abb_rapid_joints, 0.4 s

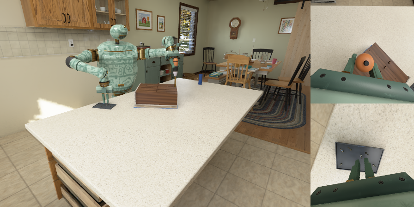R joints 100 33 -101 85 -119 91 -142, 577 -186 798, 0 0 -100, 22 98 0, 14. L joints 112 55 -78 93 104 -105 81, 642 352 1043, 52 11 -85, 20 -98 0, 35. Torso joints 217. Base. Camera 1854 -268 1240, -88 33 -35, 35 94 0
T_ROB_R: MoveAbsJ [100.5,33.2,-101.3,84.7,-118.8,91.5,-142.5], vmax, fine, tool0;
T_ROB_R: g_MoveTo 13.8;
T_ROB_L: MoveAbsJ [111.7,54.9,-78.4,92.9,104.4,-104.9,80.7], vmax, fine, tool0;
T_ROB_L: g_MoveTo 35.0;
Set_torso [216.9];
Set_base [0.0,0.0,0.0];

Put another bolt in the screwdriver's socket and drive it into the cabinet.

T_ROB_R: MoveAbsJ [98.7,32.3,-101.5,83.1,-119.1,89.7,-142.7], vmax, fine, tool0;
T_ROB_L: MoveAbsJ [111.3,54.8,-78.6,92.6,104.1,-104.5,80.3], vmax, fine, tool0;
T_ROB_L: g_MoveTo 0.0;
Set_base [0.0,-0.1,0.0];
